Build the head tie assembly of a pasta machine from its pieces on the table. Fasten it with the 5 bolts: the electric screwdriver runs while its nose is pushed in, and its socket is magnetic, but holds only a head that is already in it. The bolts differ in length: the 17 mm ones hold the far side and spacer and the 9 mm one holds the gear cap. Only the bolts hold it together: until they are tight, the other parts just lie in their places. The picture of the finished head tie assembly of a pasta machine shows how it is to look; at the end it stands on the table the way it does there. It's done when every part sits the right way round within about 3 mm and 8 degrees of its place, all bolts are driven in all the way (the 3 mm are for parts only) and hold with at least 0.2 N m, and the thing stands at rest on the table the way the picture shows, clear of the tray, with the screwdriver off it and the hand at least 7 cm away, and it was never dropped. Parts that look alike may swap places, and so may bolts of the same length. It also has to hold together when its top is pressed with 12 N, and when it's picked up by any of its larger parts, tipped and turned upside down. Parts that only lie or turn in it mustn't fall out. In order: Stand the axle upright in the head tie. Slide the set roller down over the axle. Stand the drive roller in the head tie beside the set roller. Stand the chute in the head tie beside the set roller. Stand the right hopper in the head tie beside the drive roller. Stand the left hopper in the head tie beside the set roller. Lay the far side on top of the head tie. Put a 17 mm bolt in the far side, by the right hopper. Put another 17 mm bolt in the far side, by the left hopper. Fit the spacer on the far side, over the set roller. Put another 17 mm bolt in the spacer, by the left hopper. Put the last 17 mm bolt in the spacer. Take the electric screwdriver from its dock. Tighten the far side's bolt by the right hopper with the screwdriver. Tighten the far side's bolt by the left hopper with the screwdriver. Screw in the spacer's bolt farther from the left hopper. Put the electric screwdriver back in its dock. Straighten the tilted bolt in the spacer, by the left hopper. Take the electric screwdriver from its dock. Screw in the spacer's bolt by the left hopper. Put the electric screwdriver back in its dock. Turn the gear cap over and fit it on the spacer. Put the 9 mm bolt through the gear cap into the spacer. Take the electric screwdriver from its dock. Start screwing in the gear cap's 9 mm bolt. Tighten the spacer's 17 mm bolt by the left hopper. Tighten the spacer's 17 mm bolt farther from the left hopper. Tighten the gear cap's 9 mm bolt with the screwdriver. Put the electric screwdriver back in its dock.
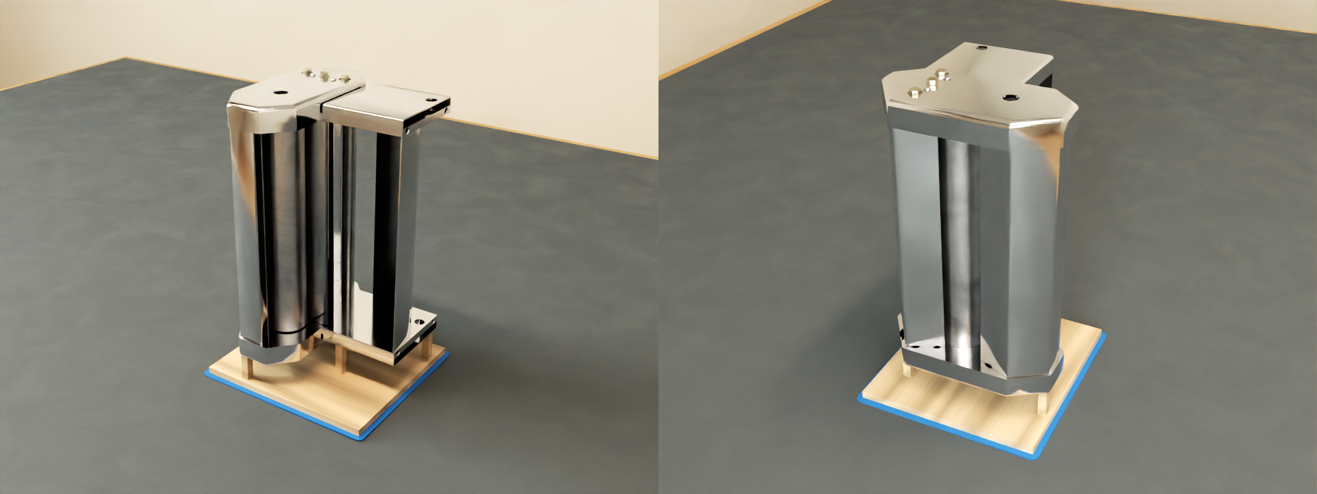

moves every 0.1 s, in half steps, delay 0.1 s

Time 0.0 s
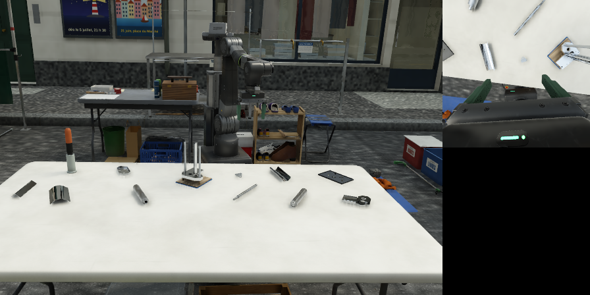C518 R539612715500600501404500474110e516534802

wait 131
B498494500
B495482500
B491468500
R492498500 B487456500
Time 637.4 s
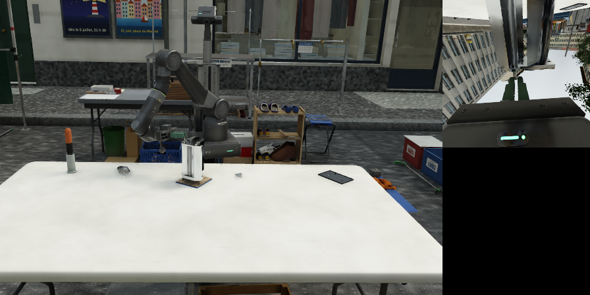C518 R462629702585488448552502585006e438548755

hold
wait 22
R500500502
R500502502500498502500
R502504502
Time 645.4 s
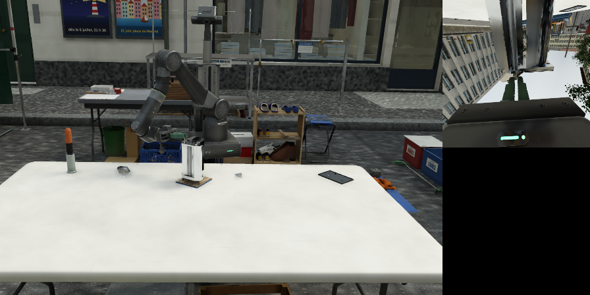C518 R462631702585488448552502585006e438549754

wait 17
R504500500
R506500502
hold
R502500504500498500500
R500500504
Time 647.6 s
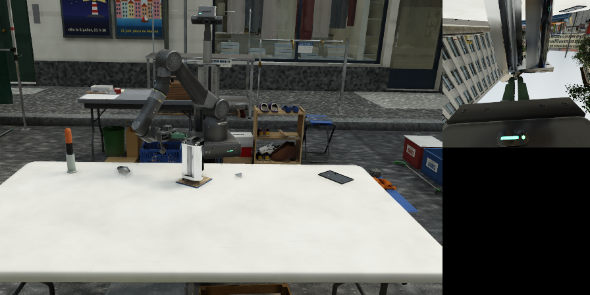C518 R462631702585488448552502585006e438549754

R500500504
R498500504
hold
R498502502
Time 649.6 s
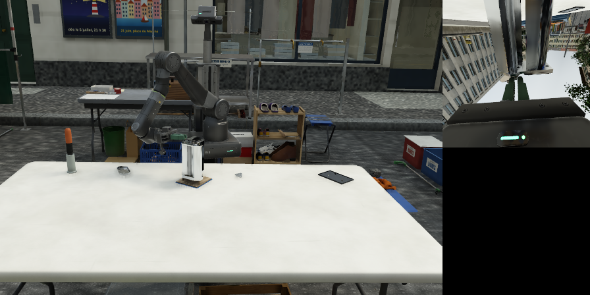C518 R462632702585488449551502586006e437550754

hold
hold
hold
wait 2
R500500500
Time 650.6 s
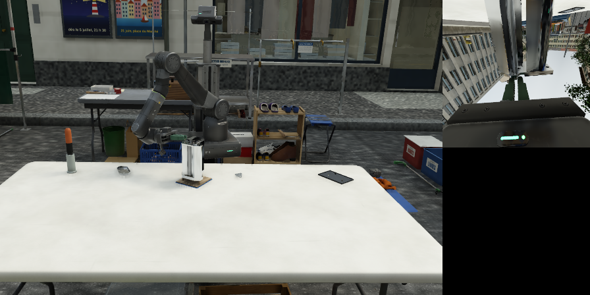C518 R462633702585488449551502586006e437551753

R500502502500502500500
R502498502500500500500
hold
hold
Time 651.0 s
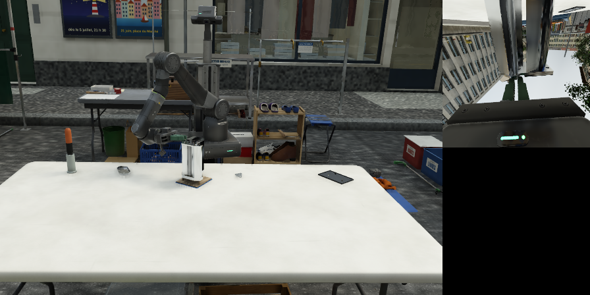C518 R462633702585488449551502586006e437551753

hold
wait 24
R500500502500502500500
hold
R500498502500500500514
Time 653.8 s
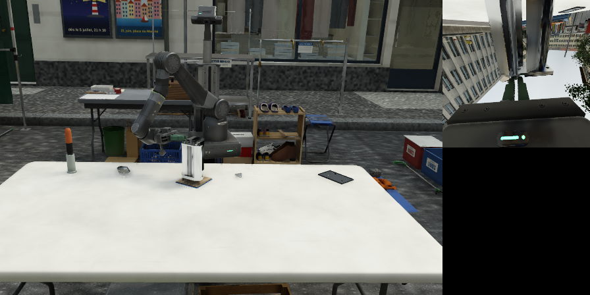C518 R462633702585488449552502585006e437551753

R500498502500500500503
hold
hold
hold
hold
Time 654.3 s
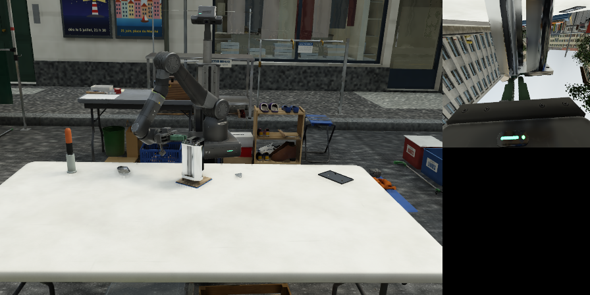C518 R462633702585488449552501585008e436551753

hold
hold
R502500500500500500503
hold
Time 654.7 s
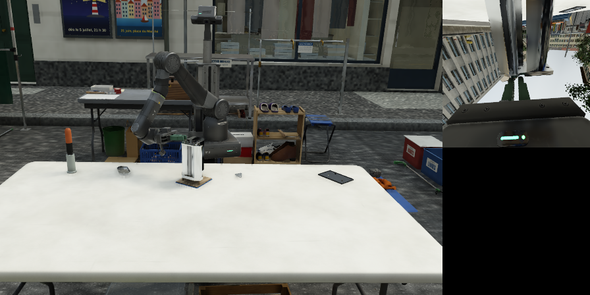C518 R462633702585488449552502585008e436551753

R502492502500500500537
R502480504
R498470504500500502500
R492464506502500506500
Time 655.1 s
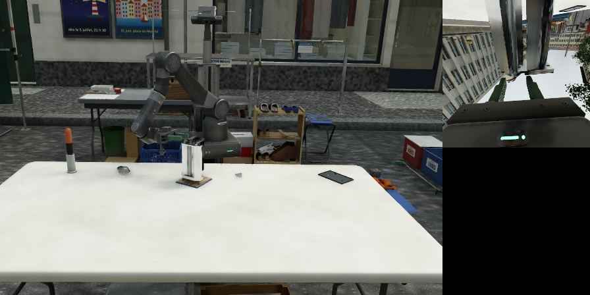C518 R462630702585488449552501585045e438548755

R489468509507500514500
R489480511511500521500
R489492509516500527500
R489498509518502529500
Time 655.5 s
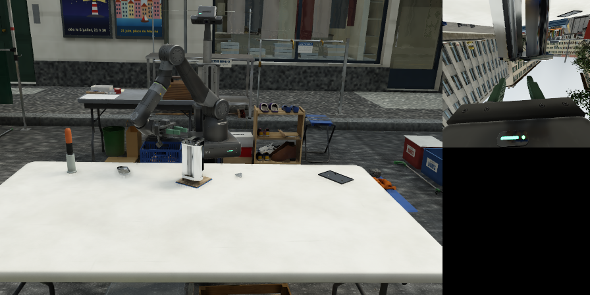C518 R459625704586499448552502586045e442541760

R487500511518502529500
R485502513516500529500
R483504513516500529500
R481504513516500527500
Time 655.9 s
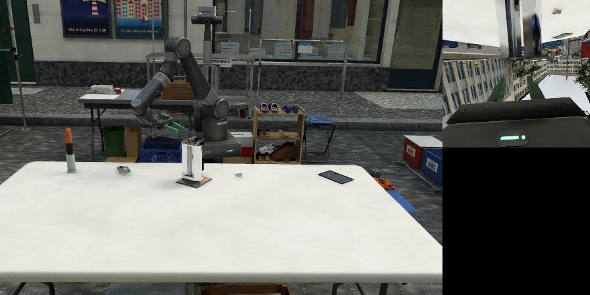C518 R456625706583523449552502585045e449533767

R479504515513500523500
R475502518511500517500
R479500515507500512500
R491500509
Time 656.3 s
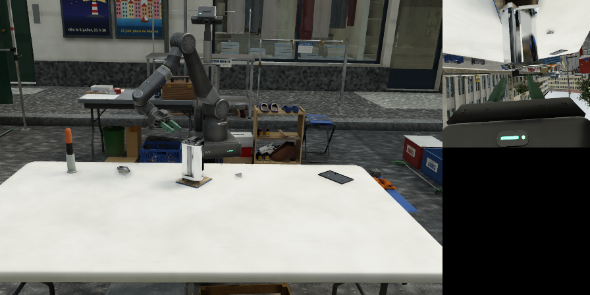C518 R450626709577543453552502586045e455528772

hold
hold
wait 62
R502498502500500500503
R510500501502496504500
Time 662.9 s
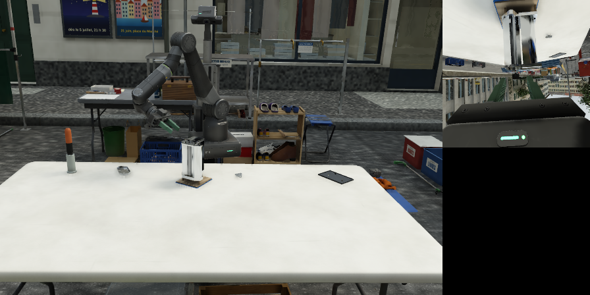C518 R450626710576544453551502586045e455528772

R518500501504490508500
R530498498505484512500
R540494498505480514495
R552490497507476518500
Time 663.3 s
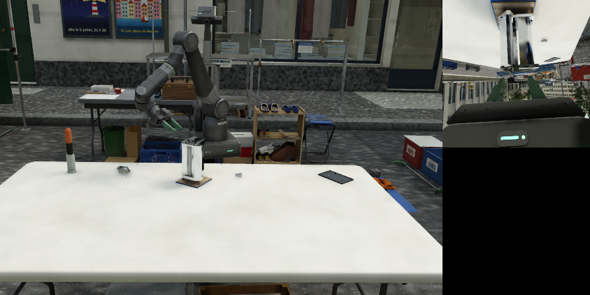C518 R454626710577550461544503590048e458527772

R558490498507474520500
R562492500505472520505
R562494502505470520500
R560496504503470520500
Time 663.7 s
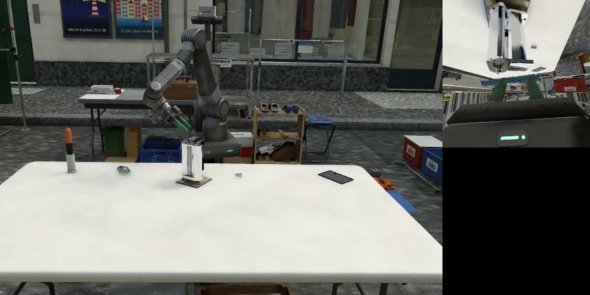C518 R467625709575563479524503597043e468523771

R558498504501470520500
R555500507501470518500
R553502507501470518500
R553504507499468518500
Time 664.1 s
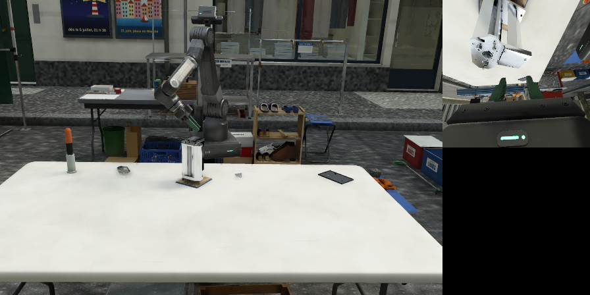C518 R479625710568573497501503600043e478521771

R551508507497468518500
R547512507497468518500
R545516507497468516500
R545518507495468516500
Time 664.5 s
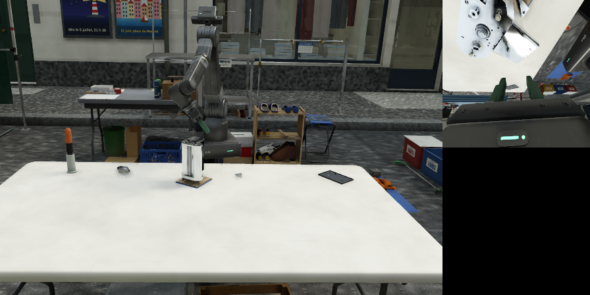C518 R490628711555583512473503596043e487520771

R543520507495470516500
R542522505495468514500
R540526505495468514500
R538528506493468514500
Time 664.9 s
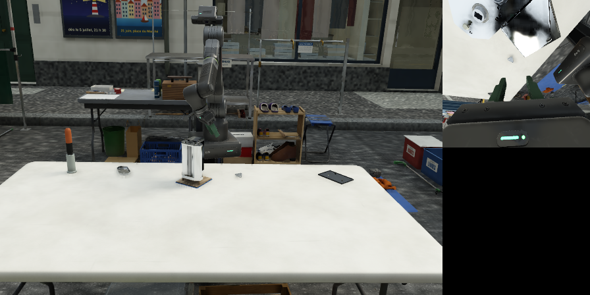C518 R498632712543588520453503588043e493520770

R538530506493468512500
R538534506493466512500
R536536504493466512500
R536538502491468511500
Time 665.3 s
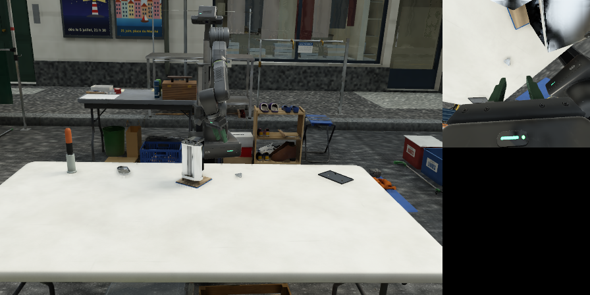C518 R507639713528593524432501574043e499521767

R536540502491468511500
R536544504491466511500
R536546504491466509500
R534548504492466506500
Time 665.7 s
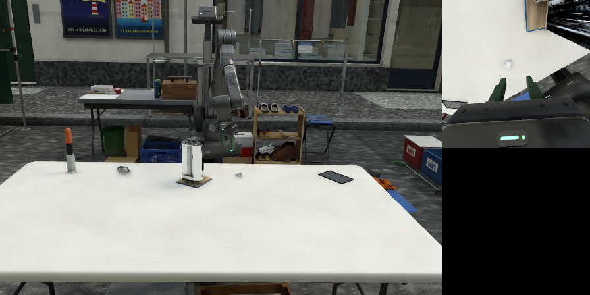C518 R514649713514596523416499554043e507523763

R534550504490466507500
R534554504490468507500
R532554504490468507500
R528554502490468507500
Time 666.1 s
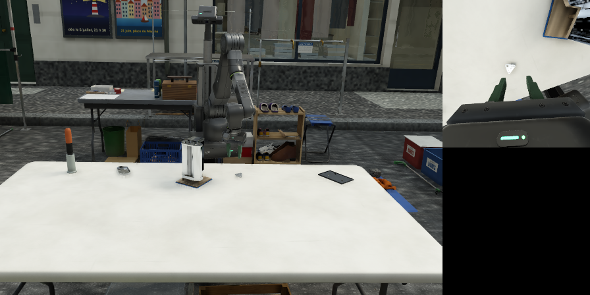C518 R523662714502598519404497529043e518529757

R524552504490468505500
R518546505492472502500
R512538505494478502500
R504532504496484502500
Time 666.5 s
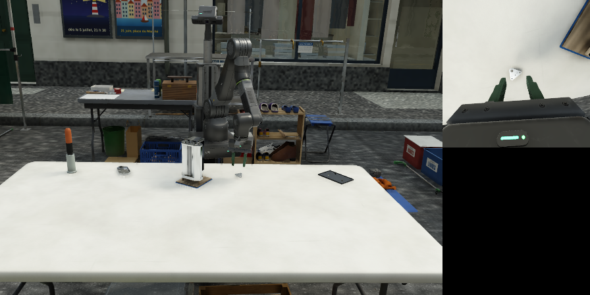C518 R527672714497599513401495510043e524533753

R500526502498492500500
R498514502498496500500
hold
R500498502
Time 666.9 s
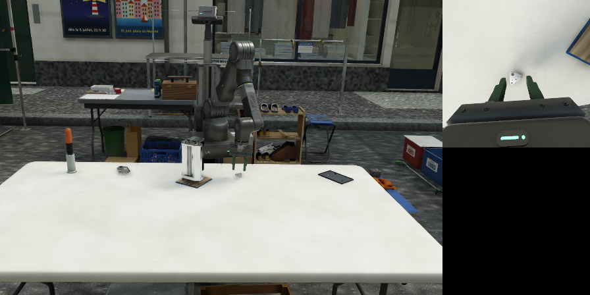C518 R527676714495599512400494504043e527536750

hold
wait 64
R498500502
R498508504500502500500
R498518506
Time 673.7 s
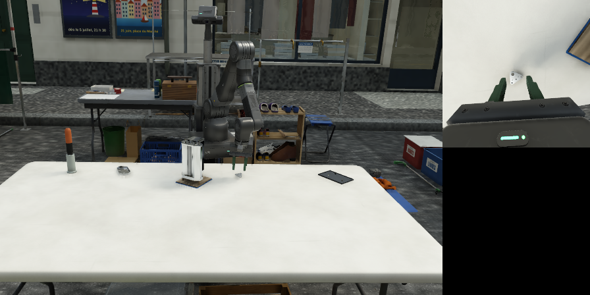C518 R527676714495599512400494504043e527536750

R499526508500502500500
R498528506
R498524504
R498516504
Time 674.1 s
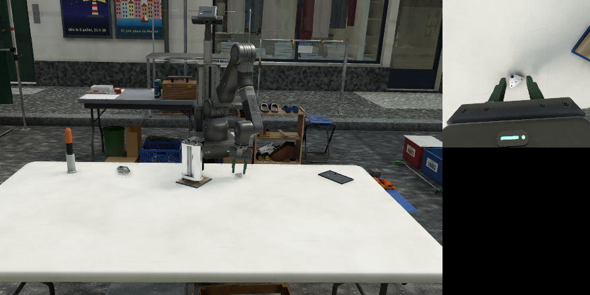C518 R527682715495599512400494505043e529539747

R498508504
hold
hold
hold
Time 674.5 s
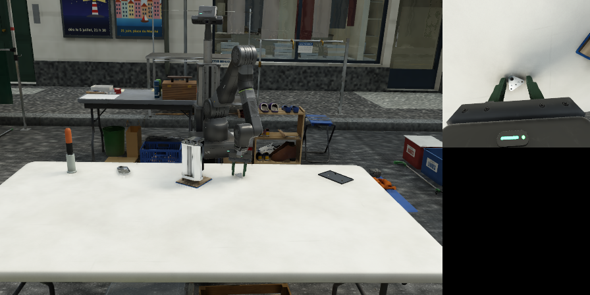C518 R527684716495599512400494506043e530541745

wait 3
R498500500
R498502500
R498504502498500500500
R500504502
R500502502
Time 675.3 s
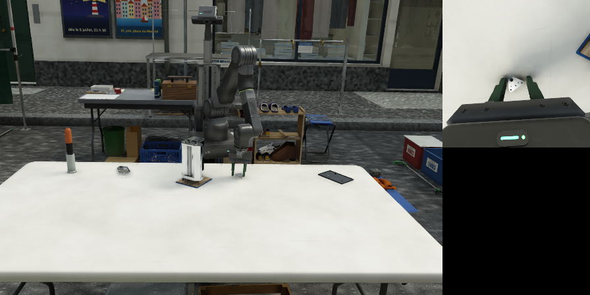C518 R527685716495599511400494506043e530541745

R500502500
R498504500
hold
R500498502
hold
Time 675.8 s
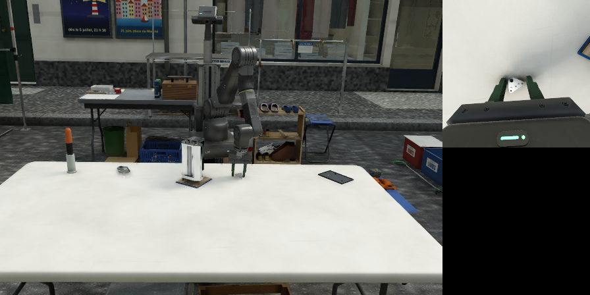C518 R527685716495599511400494506043e530542745

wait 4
R498500500
hold
R498498502500500500460
R500498502500500500460
R500500502500500500460
hold
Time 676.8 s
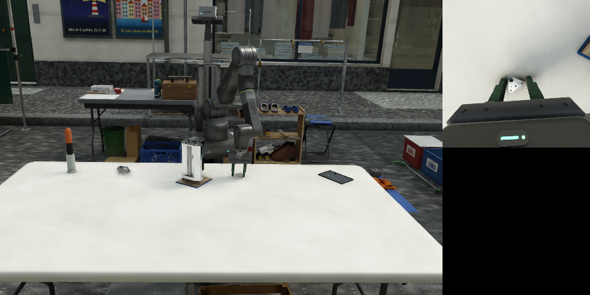C518 R527685716495599511400494506043e530541745

R498498500500500500490
R498498500500500502490
R498500500500500500490
R500500502
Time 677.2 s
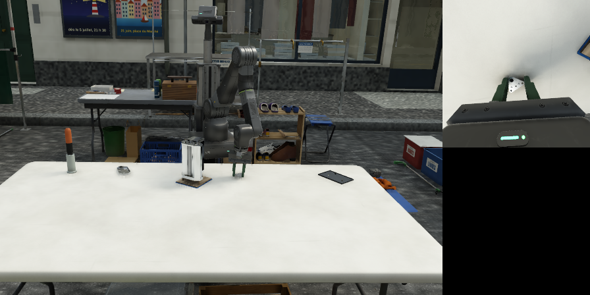C518 R527685716494599511400494506034e530542745

hold
hold
hold
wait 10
R498488502
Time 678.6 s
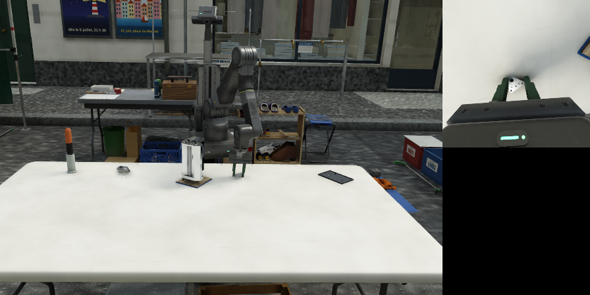C518 R527685716495599511400494506034e530542745

R498468502
R498450500
R496438500500496500500
R488426497500494500500
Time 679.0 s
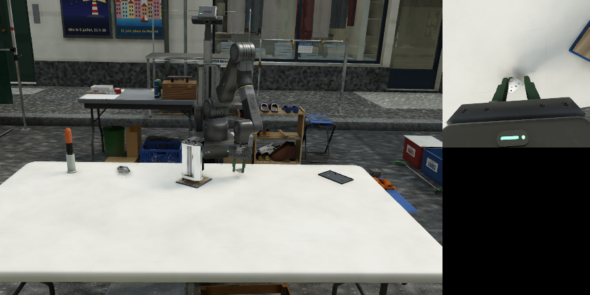C518 R526678716495599511400494505034e528537749

R480416495500492500500
R469410492498490500500
R461408488498490500500
R455410485500490500500
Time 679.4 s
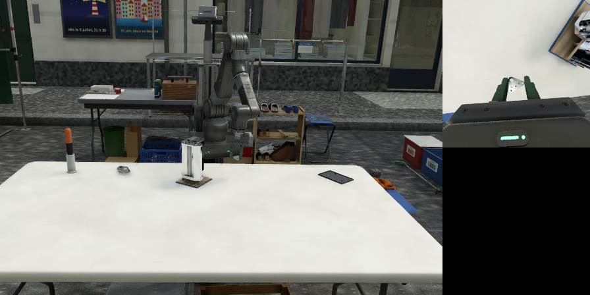C518 R522659714495599510400495498034e520527761

R449414485500488500500
R443418484498486500500
R439420482498486500500
R435426480498486500500
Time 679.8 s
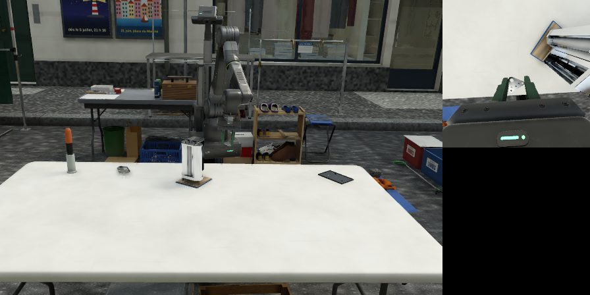C518 R510641710495600508401496489034e510520772

R431430478498486500500
R426436477498486502500
R420444473498484502500
R416456471498482500500
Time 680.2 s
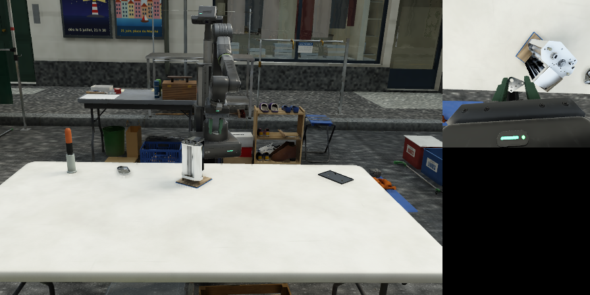C518 R495626705494600506402496478034e503517778

R412468469498480500500
R412484471498480500500
R414504473498480500500
R429524478498482500500
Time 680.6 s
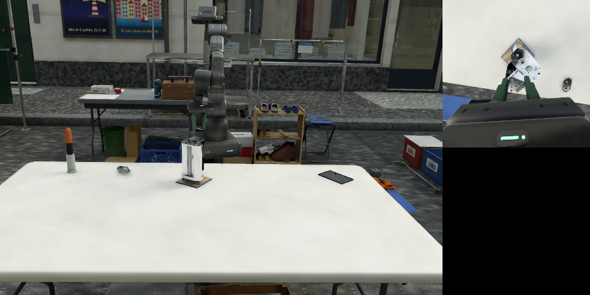C518 R473621698495600504407496462034e495518775

R451542485498484500500
R475546492498490500500
R494542498
R502528502
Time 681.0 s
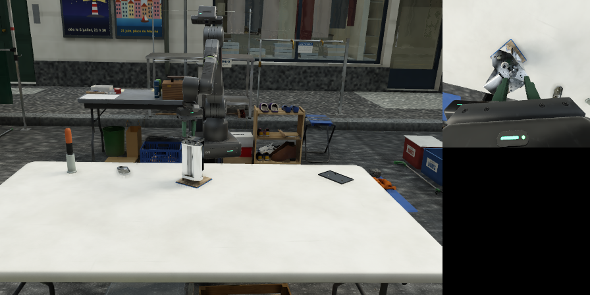C518 R466629695495600503411497455034e493520769

R502512504
hold
hold
hold
hold
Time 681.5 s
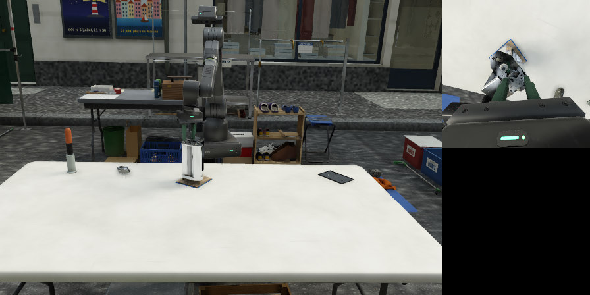C518 R467632695495600502411496455034e493521767

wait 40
R502500500498498500500
R502502500498496496500
R502502500
R500502500
R500502502
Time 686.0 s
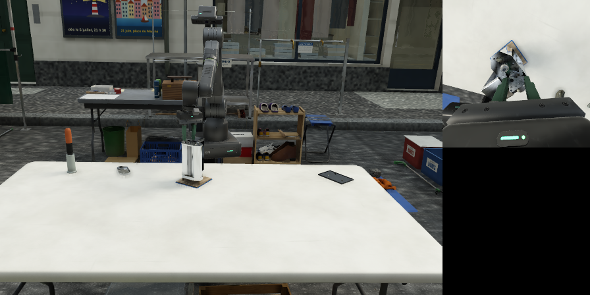C518 R467633695496600501411497454034e492521766

R500504502
R500504502
R502502502
R502502504
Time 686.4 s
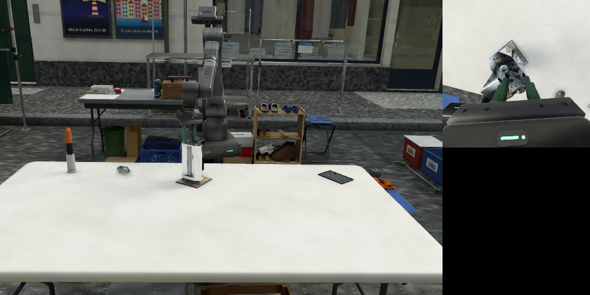C518 R467634695496600501411497454034e492522766

R500502502
R500502502
hold
R500498502
hold
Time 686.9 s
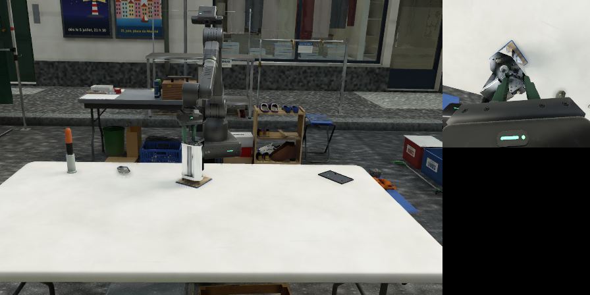C518 R467634695496600501411497454034e492522766

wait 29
R502500504
hold
R500500506
R498502504
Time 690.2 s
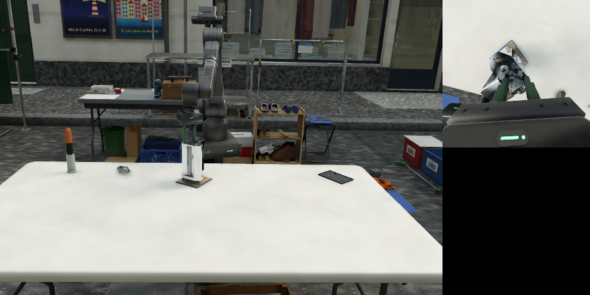C518 R467635695496600501411497454034e492522766

R498500502
R498500502
R498500504
R498500504
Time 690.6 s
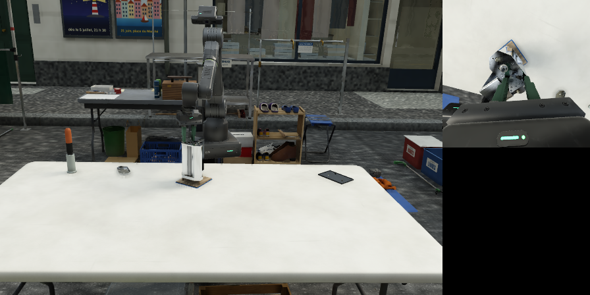C518 R466635695496600501411497454034e492522766

R498500504
R498500504
hold
hold
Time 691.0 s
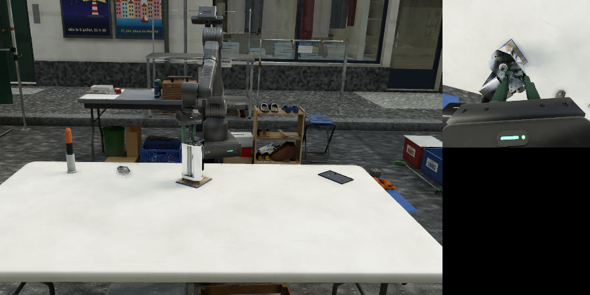C518 R466635696496600501411497454034e492522766

hold
R500500502
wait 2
R500500502500500498500
R500502502496500492500
R500502502493500488500
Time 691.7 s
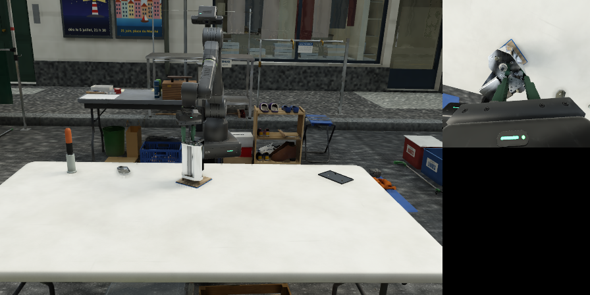C518 R466635696497600501411498454034e492522766

R500500502491500487500
R502500500491500487500
R502500502491500487500
R502502502491500487500
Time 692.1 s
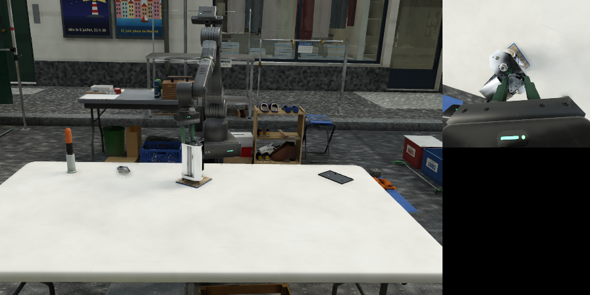C518 R466635696506600495411504454034e490521768

R502502502491500487500
R504502500493500486500
hold
R506500500
